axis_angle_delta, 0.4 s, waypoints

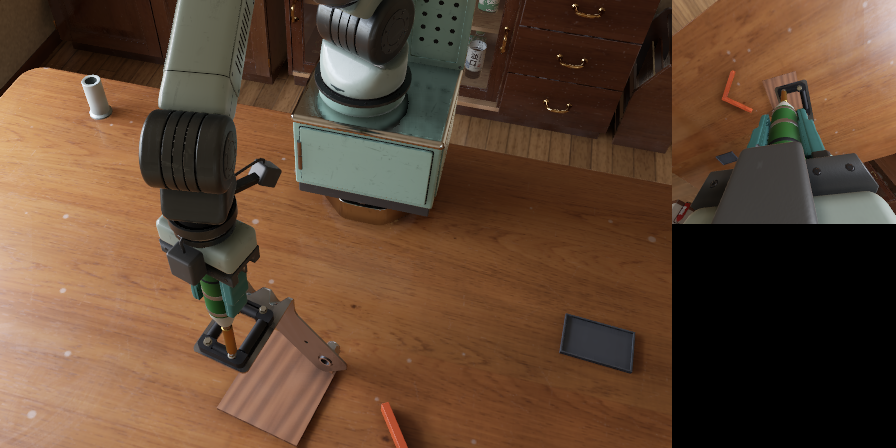R 522 -74 340, 1 0 -100, -27 -96 0, 38. Camera 923 170 1002, -62 -16 -77, -26 96 1

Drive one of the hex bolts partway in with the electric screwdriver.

position: 0.0 0.0 -0.4; gripper: 2.8
